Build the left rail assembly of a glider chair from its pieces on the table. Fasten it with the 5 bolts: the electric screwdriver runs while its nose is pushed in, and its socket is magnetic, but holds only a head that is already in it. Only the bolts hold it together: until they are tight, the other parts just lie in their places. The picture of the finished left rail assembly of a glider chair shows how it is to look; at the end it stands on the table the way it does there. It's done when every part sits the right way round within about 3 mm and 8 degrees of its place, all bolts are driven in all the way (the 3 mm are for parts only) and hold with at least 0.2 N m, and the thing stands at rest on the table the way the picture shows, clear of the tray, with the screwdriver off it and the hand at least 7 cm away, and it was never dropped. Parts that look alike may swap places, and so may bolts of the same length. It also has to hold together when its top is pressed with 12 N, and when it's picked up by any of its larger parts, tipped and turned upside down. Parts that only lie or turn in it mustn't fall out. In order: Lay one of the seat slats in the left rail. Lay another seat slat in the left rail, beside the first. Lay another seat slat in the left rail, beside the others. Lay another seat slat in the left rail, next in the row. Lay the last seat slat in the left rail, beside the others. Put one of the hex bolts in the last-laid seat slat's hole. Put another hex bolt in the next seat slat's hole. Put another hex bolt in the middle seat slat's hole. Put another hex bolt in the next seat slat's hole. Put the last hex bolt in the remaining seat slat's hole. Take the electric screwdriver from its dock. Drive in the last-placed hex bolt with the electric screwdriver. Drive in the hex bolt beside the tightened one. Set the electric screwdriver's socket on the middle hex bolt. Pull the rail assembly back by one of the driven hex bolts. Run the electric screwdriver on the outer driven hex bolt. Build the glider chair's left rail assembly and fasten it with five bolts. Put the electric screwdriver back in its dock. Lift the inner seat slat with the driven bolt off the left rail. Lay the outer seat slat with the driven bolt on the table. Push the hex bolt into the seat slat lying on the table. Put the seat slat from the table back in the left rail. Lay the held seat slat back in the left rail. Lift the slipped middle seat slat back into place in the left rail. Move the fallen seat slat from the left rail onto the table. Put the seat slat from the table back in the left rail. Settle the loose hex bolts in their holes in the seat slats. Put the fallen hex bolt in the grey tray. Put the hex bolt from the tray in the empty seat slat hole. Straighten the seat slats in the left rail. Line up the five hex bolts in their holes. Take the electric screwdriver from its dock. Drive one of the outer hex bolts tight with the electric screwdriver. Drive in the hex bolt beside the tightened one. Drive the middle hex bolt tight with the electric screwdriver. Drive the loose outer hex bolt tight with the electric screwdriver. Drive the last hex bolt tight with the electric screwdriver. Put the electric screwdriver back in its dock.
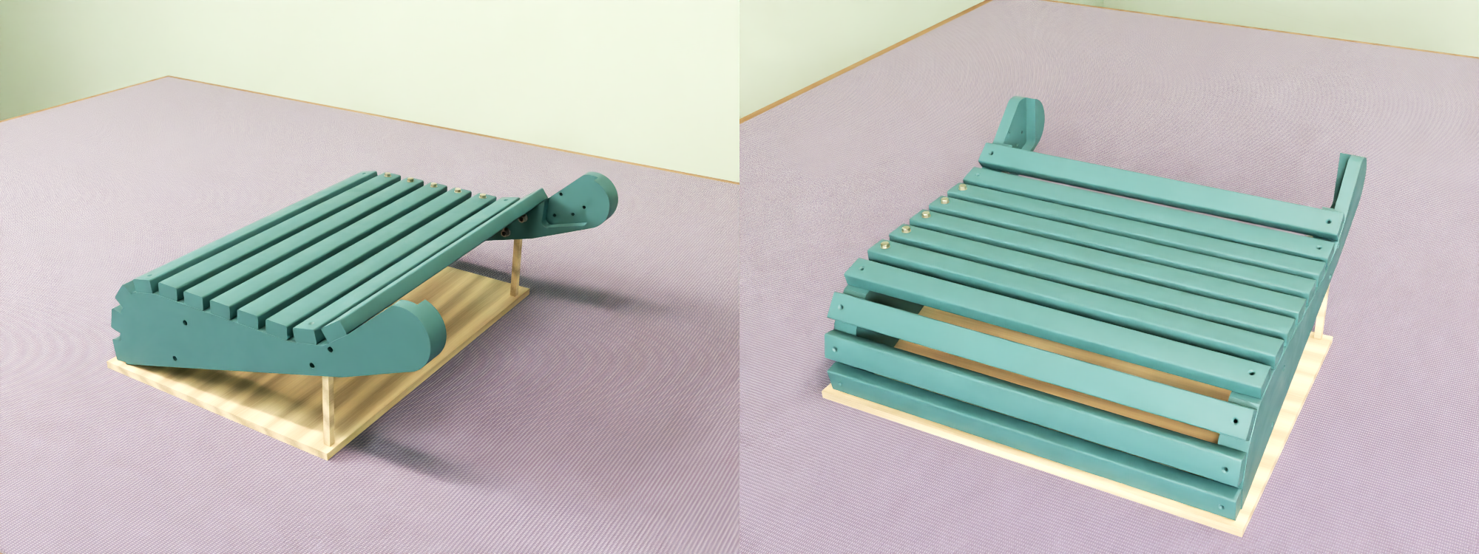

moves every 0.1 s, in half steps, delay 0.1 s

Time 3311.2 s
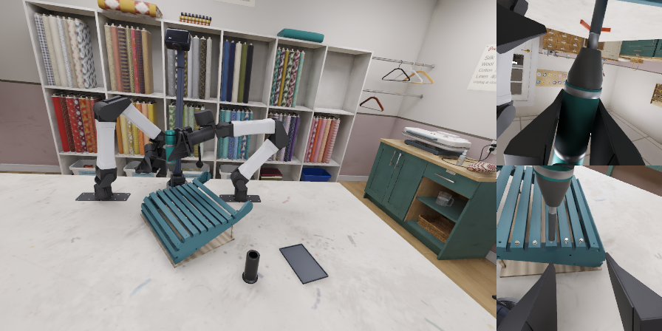C522 R413602467538543418424464446062 L424578456418524448552494415037

hold
hold
hold
hold
hold
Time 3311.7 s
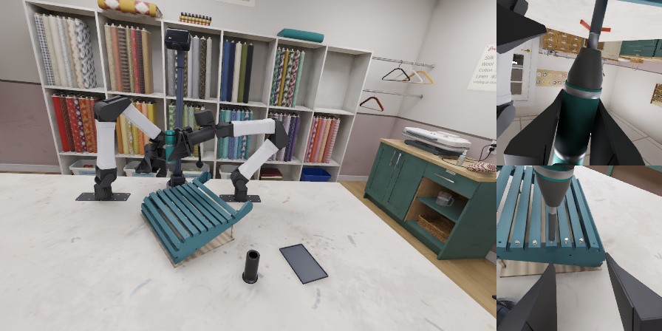C522 R413602467538543418424464446062 L424578456418524448552494415037

hold
hold
hold
hold
hold
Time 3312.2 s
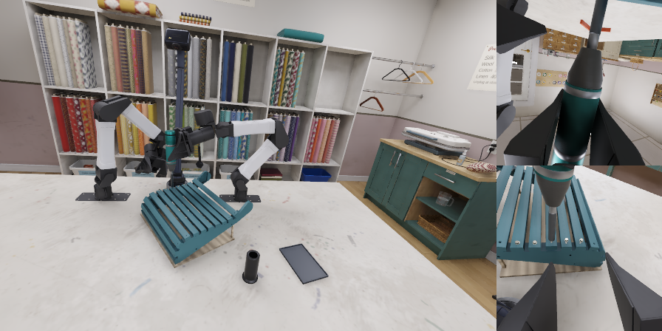C522 R413602467538543418424464446062 L424578456418524448552494415037

hold
hold
hold
hold
hold
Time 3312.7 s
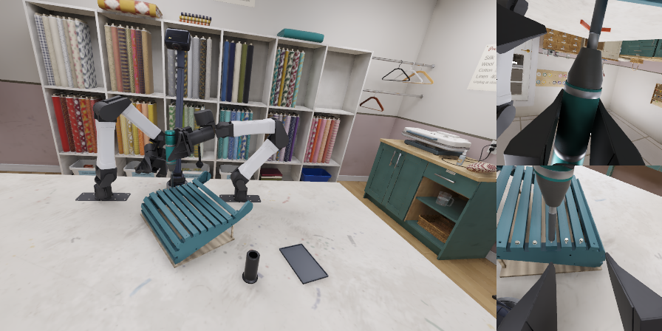C522 R413602467538543418424464446062 L424578456418524448552494415037

hold
hold
hold
hold
hold
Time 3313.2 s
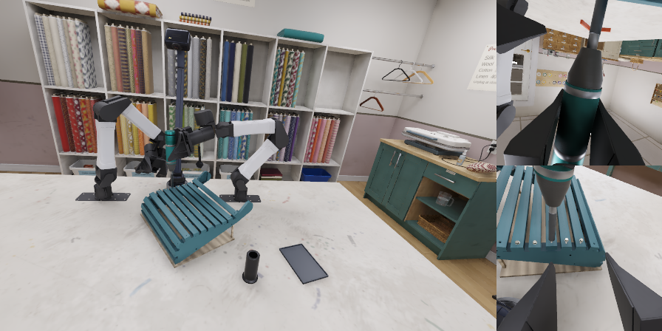C522 R413602467538543418424464446062 L424578456418524448552494415037

hold
hold
hold
hold
hold
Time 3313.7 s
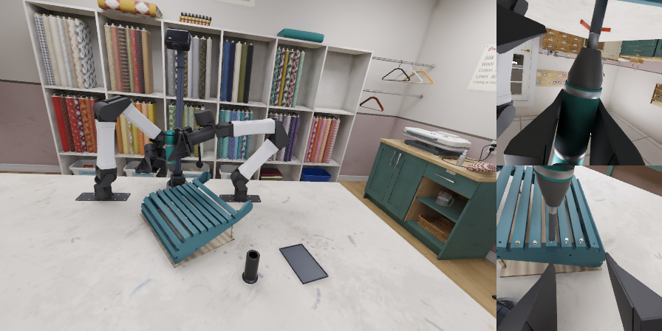C522 R413602467538543418424464446062 L424578456418524448552494415037

hold
hold
hold
hold
hold
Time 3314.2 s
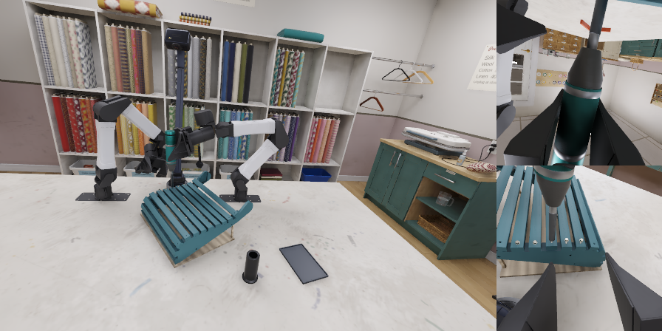C522 R413602467538543418424464446062 L424578456418524448552494415037

hold
hold
hold
hold
L487444496
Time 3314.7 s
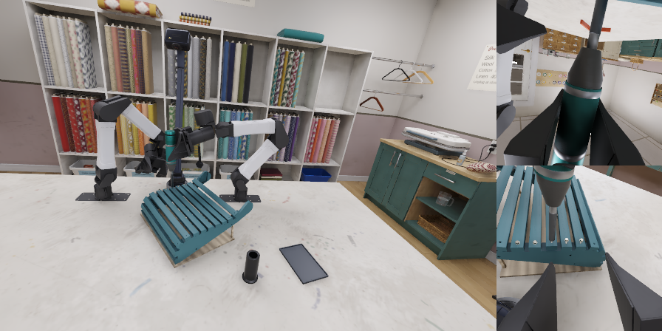C522 R413602467538543418424464446062 L424578456418524448552494415037

L490430497492500527500
L494416498493498531500
L496404499492498535500
L496396499491498539500
L497394497
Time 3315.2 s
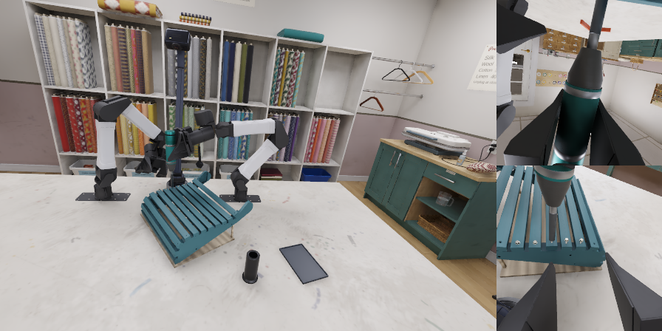C522 R413602467538543418424464446062 L424578456418524448552494415037

hold
hold
hold
L491408495
L489410495492498533500
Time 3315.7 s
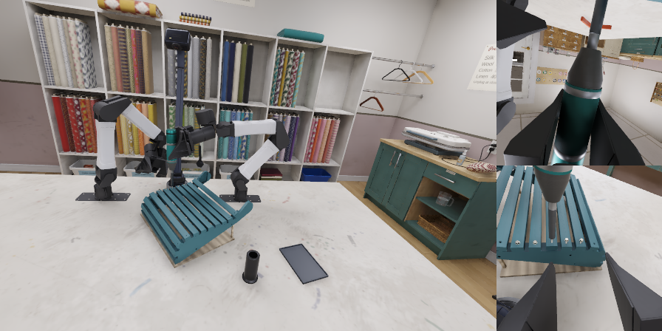C522 R413602467538543418424464446062 L424577457418522448552495415037

L489412495
hold
hold
hold
hold
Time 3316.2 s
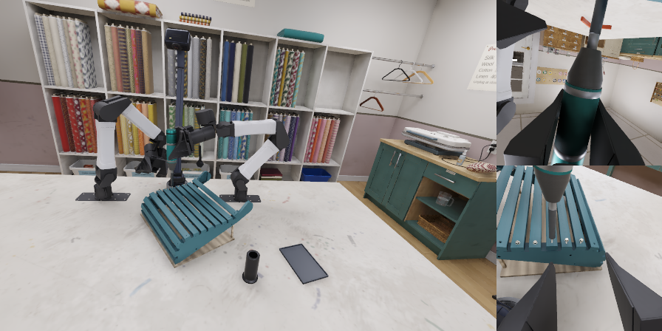C522 R413602467538543418424464446062 L424577457418522448552495415037

hold
hold
hold
hold
hold
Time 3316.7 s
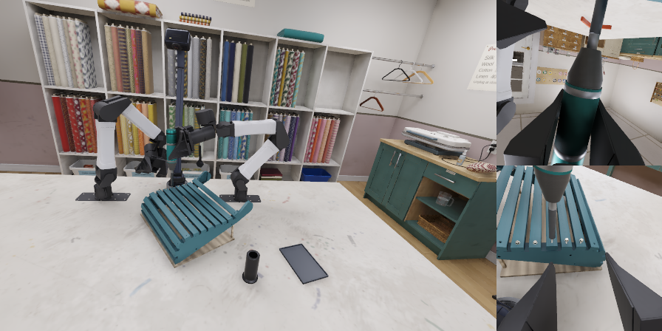C522 R413602467538543418424464446062 L424577457418522448552495415037

hold
hold
hold
hold
hold
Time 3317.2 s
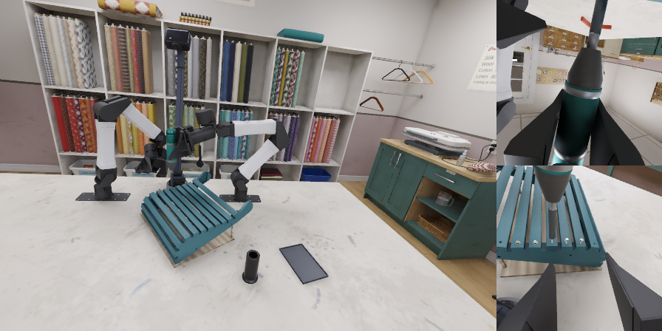C522 R413602467538543418424464446062 L424577457418522448552495415037

hold
hold
hold
hold
hold
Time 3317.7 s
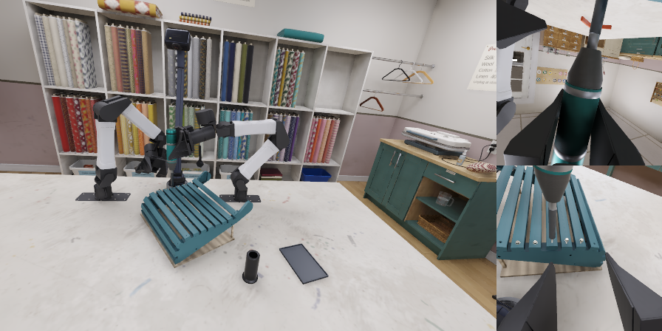C522 R413602467538543418424464446062 L424577457418522448552495415037

hold
hold
hold
hold
hold
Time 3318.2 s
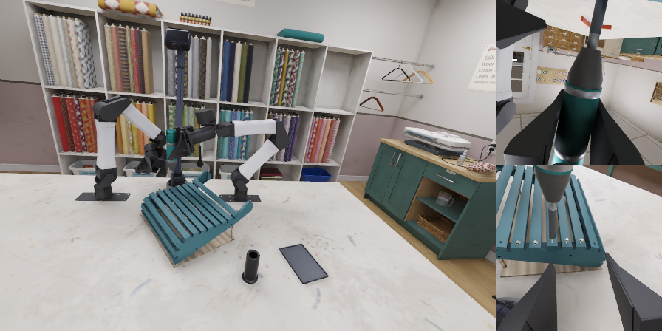C522 R413602467538543418424464446062 L424577457418522448552495415037

hold
hold
hold
hold
hold
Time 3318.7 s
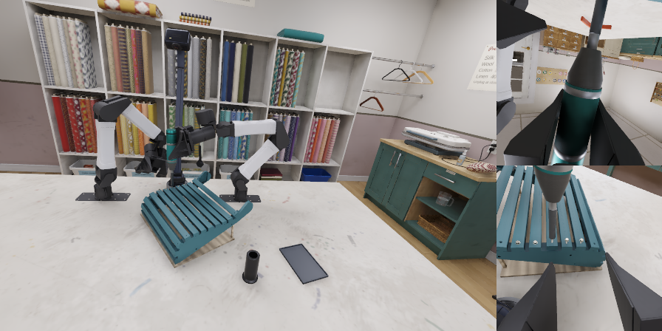C522 R413602467538543418424464446062 L424577457418522448552495415037

hold
hold
hold
hold
hold
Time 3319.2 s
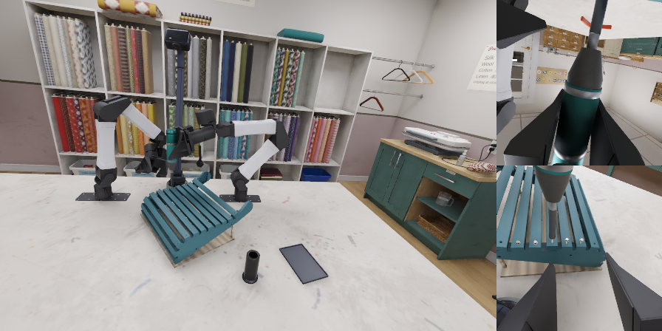C522 R413602467538543418424464446062 L424577457418522448552495415037

hold
hold
hold
hold
hold
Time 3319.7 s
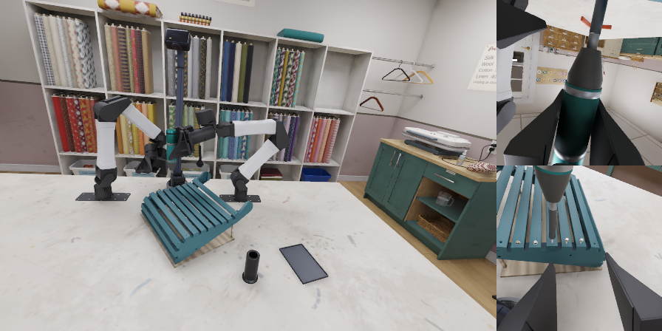C522 R413602467538543418424464446062 L424577457418522448552495415037

hold
hold
hold
hold
hold
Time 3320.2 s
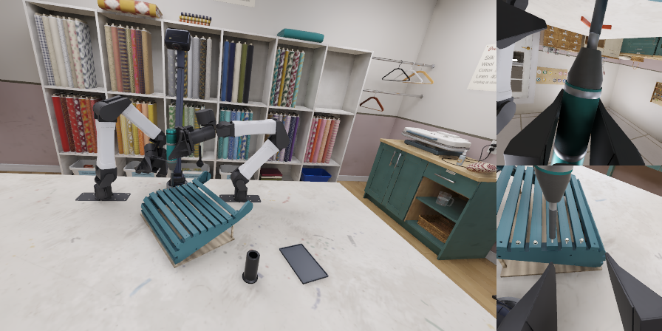C522 R413602467538543418424464446062 L424577457418522448552495415037

hold
hold
hold
hold
hold
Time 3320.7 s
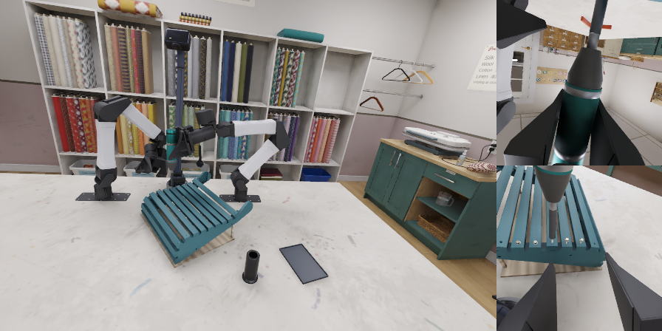C522 R413602467538543418424464445062 L424577457418522448552495415037

hold
hold
hold
hold
hold
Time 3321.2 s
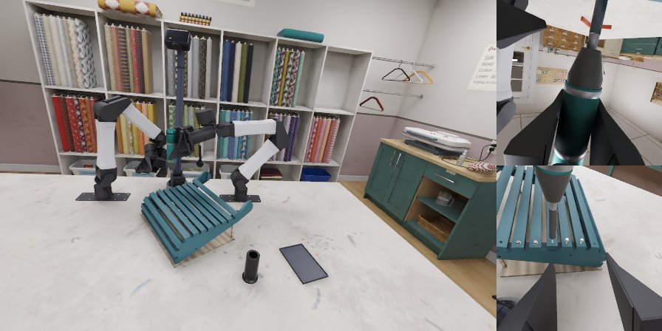C522 R413602467538543418424464445062 L424577457418522448552495415037

hold
hold
hold
hold
L487412496
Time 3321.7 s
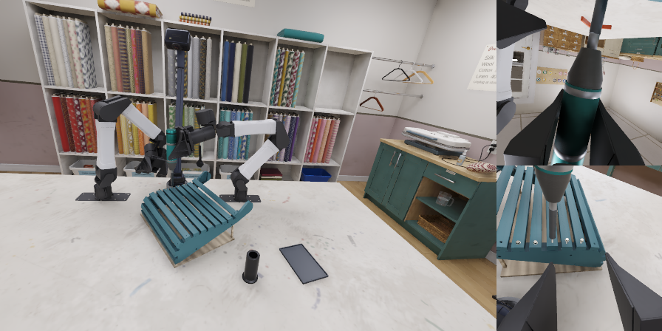C522 R413602467538543418424464445062 L424577457418522448552495415037

L484416499491500531500
L480418505
L478420504492500529500
hold
hold
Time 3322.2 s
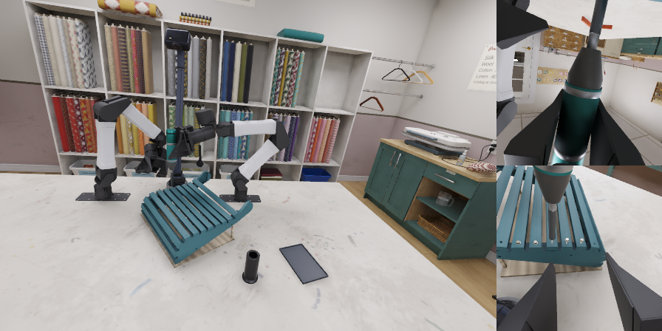C522 R413602467538543418424464445062 L424577457417522448552495415037

hold
L485416495493498531500
hold
hold
hold
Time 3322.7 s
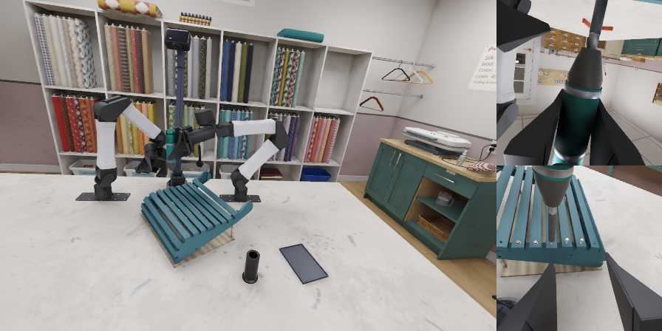C522 R413602467538543418424464445062 L423578458417523449551494414037

hold
hold
hold
hold
hold
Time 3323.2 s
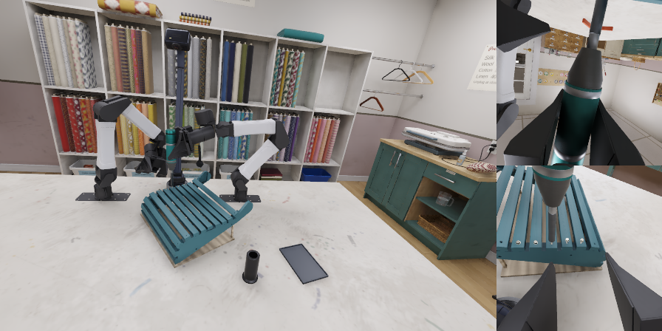C522 R413602467538543418424464445062 L423578458417523449551494414037

hold
hold
hold
hold
hold
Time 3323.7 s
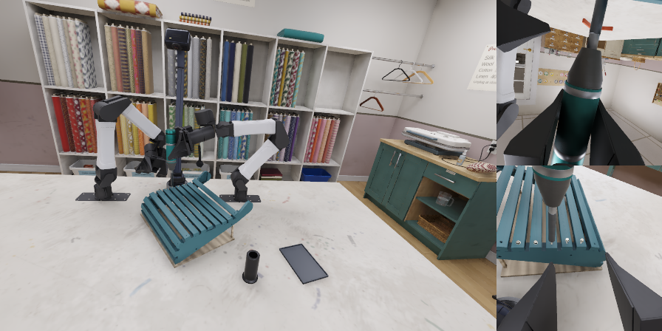C522 R413602467538543418424464445062 L423578458417523449551494414037

hold
hold
hold
hold
hold
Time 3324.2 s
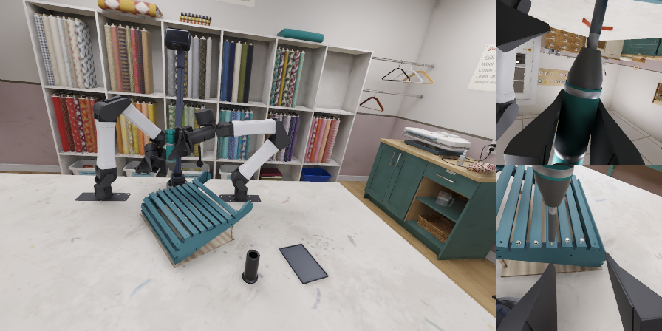C522 R413602467538543418424464445062 L423578458417523449551494414037

hold
hold
hold
hold
hold
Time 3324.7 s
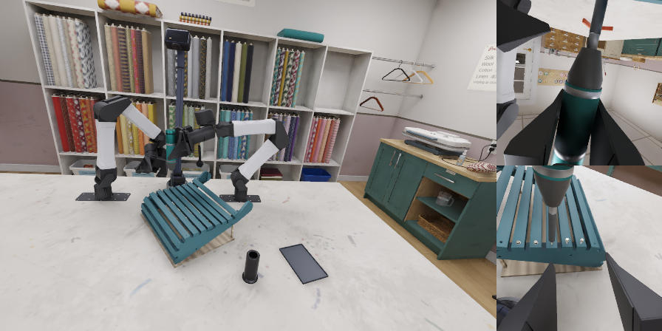C522 R413602467538543418424464445062 L423578458417523449551494414037

hold
hold
hold
hold
hold
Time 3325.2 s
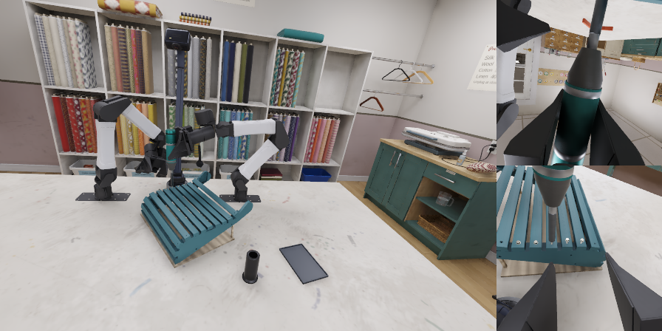C522 R413602467538543418424464445062 L423578458417523449551494414037

hold
hold
hold
hold
hold
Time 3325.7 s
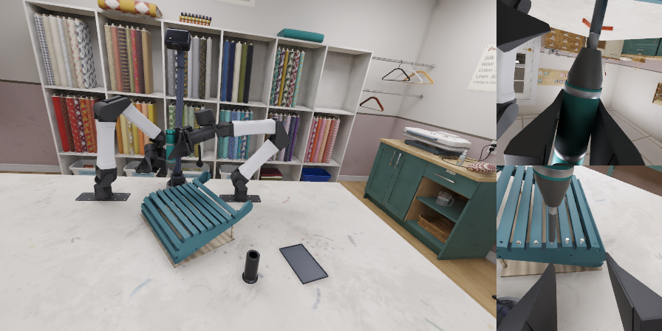C522 R413602467538543418424464445062 L423578458417523449551494414037

hold
hold
hold
hold
hold
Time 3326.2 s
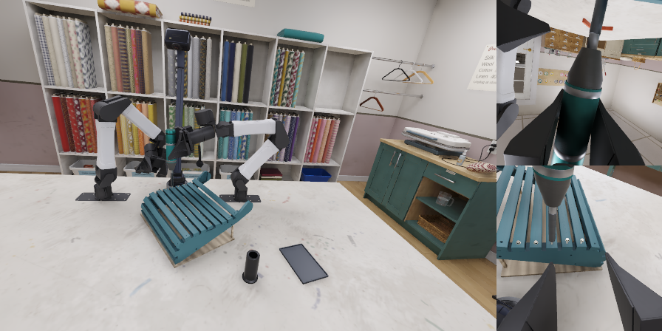C522 R413602467538543418424464445062 L423578458417523449551494414037

hold
hold
hold
hold
hold
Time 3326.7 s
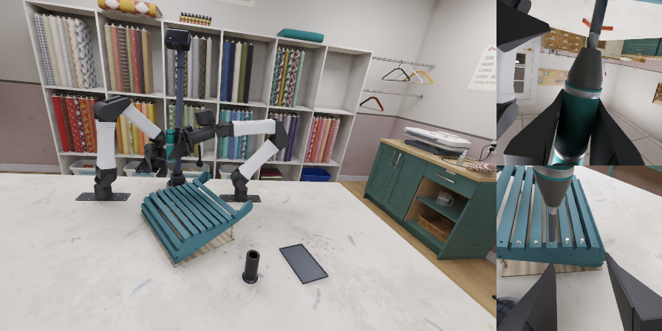C522 R413602467538543418424464445062 L423578458417523449551494414037

hold
hold
hold
hold
hold
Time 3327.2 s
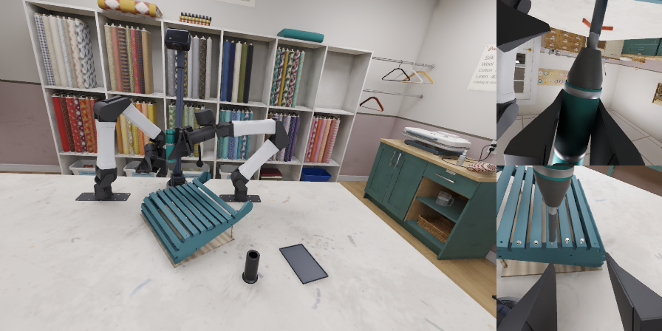C522 R413602467538543418424464445062 L423578458417523449551494414037

hold
hold
hold
hold
hold
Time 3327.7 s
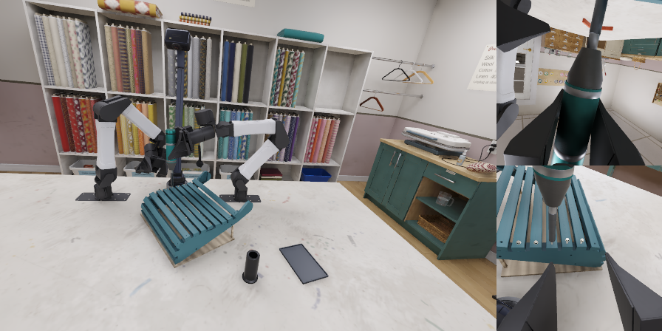C522 R413602467538543418424464445062 L423578458417523449551494414037

hold
hold
L487412494491498531500
R507494506493496502500 L487410494488500532500
hold
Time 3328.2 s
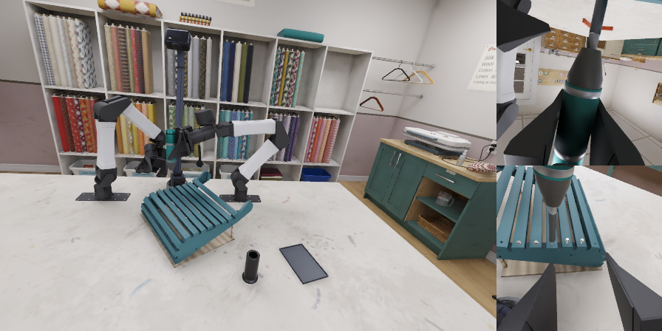C522 R413602467538543418424464445062 L423578458417523449551494414037

hold
hold
L489410495488500532500
hold
hold
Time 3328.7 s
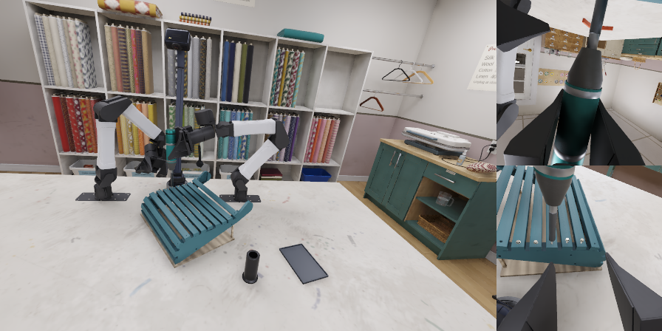C522 R413602467538543418425463446062 L423577458417523449551494414037

hold
hold
hold
hold
hold
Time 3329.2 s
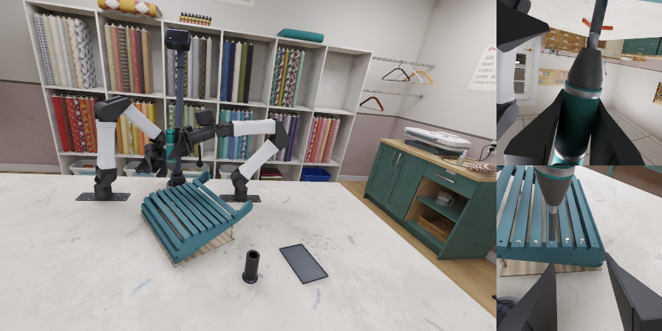C522 R413602467538543418425463446062 L423577458417523449551493414037

hold
hold
hold
hold
hold
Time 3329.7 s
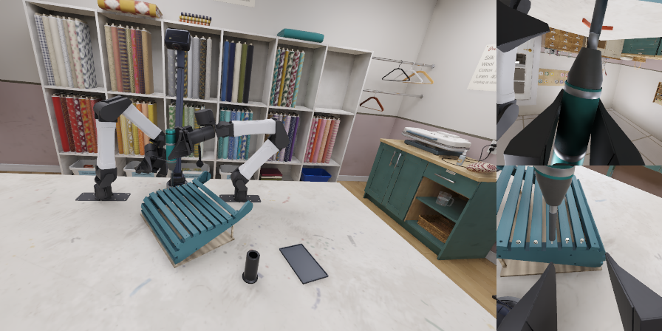C522 R413602467538543418425463446062 L423577458417523449551493414037

hold
hold
hold
hold
hold
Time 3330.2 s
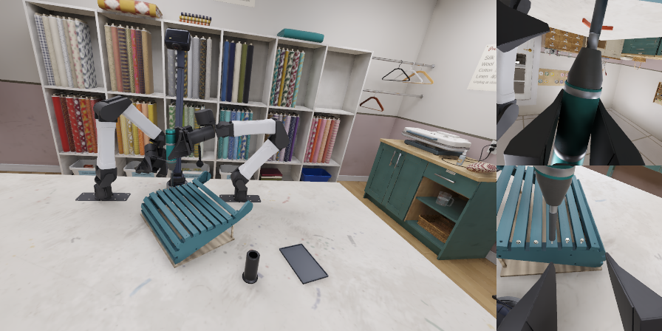C522 R413602467538543418425463446062 L423577458417523449551493414037

hold
hold
hold
hold
L487410496
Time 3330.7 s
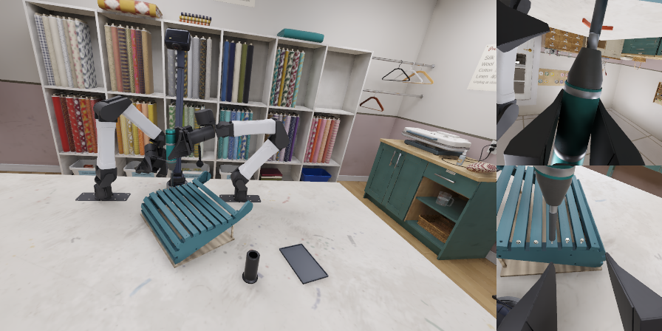C522 R413602467538543418425463446062 L423577458417523449551493414037

hold
hold
hold
hold
hold
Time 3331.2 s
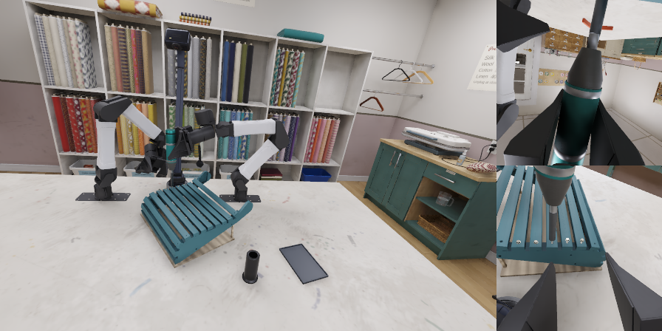C522 R413602467538543418425463446062 L423577458417523449551493414037

hold
hold
hold
hold
hold
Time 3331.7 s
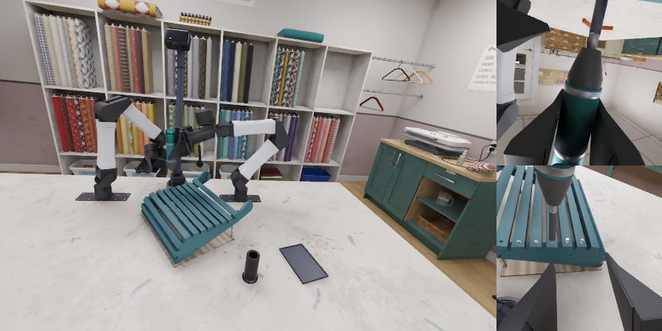C522 R413602467538543418425463446062 L423577458417523449551493414037

hold
hold
hold
hold
hold
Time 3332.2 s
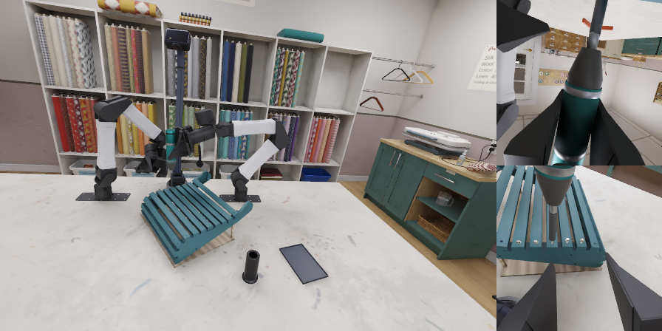C522 R413602467538543418425463446062 L423577458417523449551493414037

hold
hold
hold
hold
hold
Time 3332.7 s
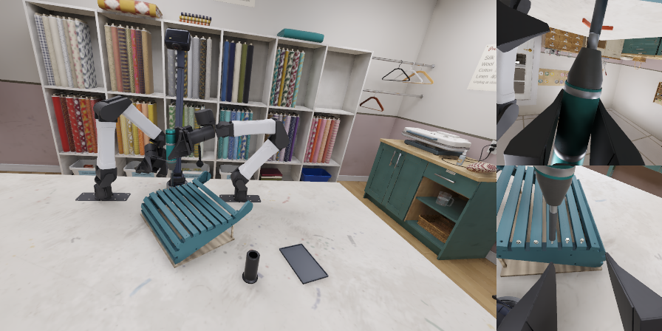C522 R413602467538543418425463446062 L423577458417523449551493414037

hold
hold
hold
hold
hold
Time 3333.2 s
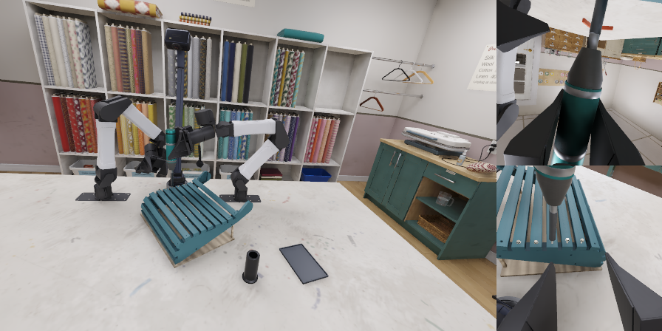C522 R413602467538543418425463446062 L423577458417523449551493414037

hold
hold
hold
hold
hold
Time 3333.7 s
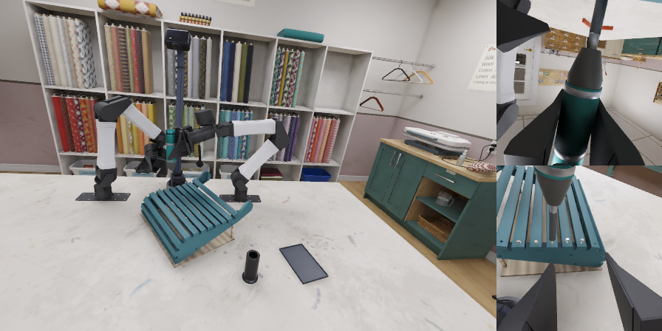C522 R413602467538543418425463446062 L423577458417523449551493414037

hold
hold
hold
hold
hold
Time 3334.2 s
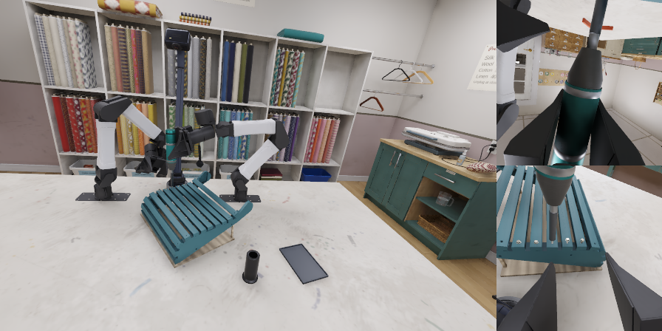C522 R413602467538543418425463446062 L423577458417523449551493414037

hold
hold
hold
hold
hold
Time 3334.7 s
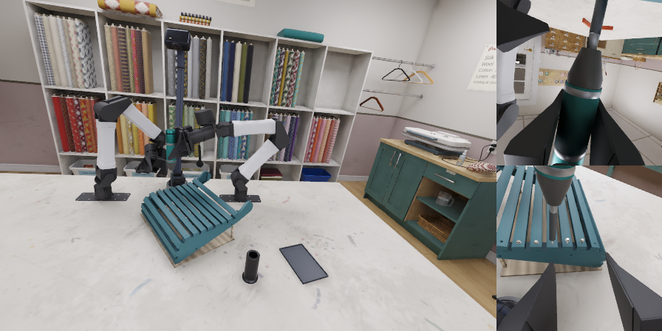C522 R413602467538543418425463446062 L423577458417523449551493414037

hold
hold
hold
hold
L487410494
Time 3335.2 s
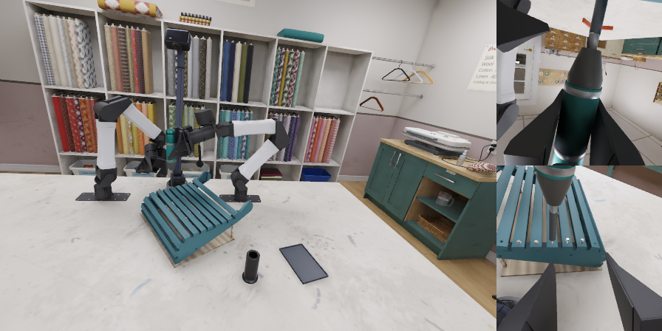C522 R413602467538543418425463446062 L423577458417523449551493414037

hold
hold
hold
hold
hold
